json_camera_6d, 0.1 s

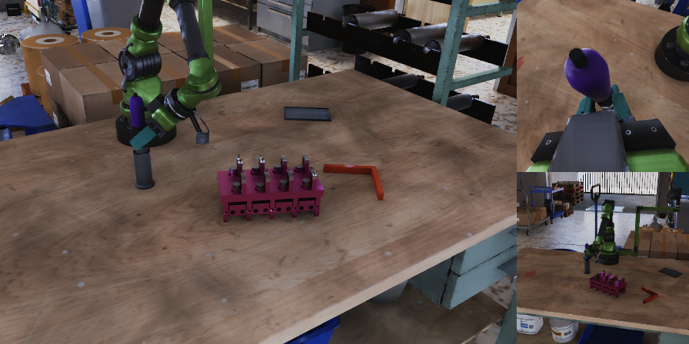R -269 -76 1151, -72 51 47, 22 -48 85, 33. Camera 631, 2 -87 -49
{"arm": {"position": [-0.269, -0.076, 1.151], "rotation": [-0.661, -0.714, -0.233, 0.219, -0.480, 0.849], "gripper": 0.033}}

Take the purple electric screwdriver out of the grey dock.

{"arm": {"position": [-0.268, -0.083, 1.147], "rotation": [-0.661, -0.713, -0.233, 0.218, -0.481, 0.849], "gripper": 0.000}}
